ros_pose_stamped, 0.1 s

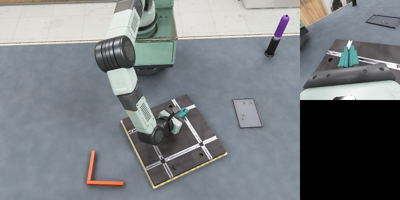R 336 145 49, -65 65 -39, 71 71 0, 6. Camera 1001 -31 1071, -58 3 -81, 5 100 0
pose: {position: {x: 0.3363, y: 0.1451, z: 0.0486}, orientation: {x: -0.320, y: -0.770, z: -0.211, w: 0.510}}
gripper: {position: 0.0056}

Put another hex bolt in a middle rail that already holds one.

pose: {position: {x: 0.3363, y: 0.1440, z: 0.0477}, orientation: {x: -0.320, y: -0.770, z: -0.211, w: 0.510}}
gripper: {position: 0.0063}
